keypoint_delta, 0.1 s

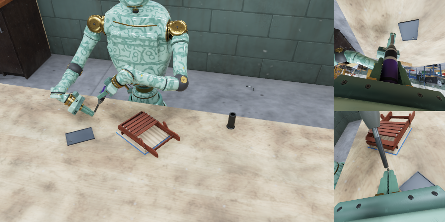R -423 1118 1301, 79 60 -11, -14 0 -99, 2. L -350 978 1293, -74 66 10, -14 0 -99, 32. Base. Camera 1214, 0 65 76, 100 0 0

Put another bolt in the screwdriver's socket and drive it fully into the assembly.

R501498501499499495500499504 L500499500505501531496500469
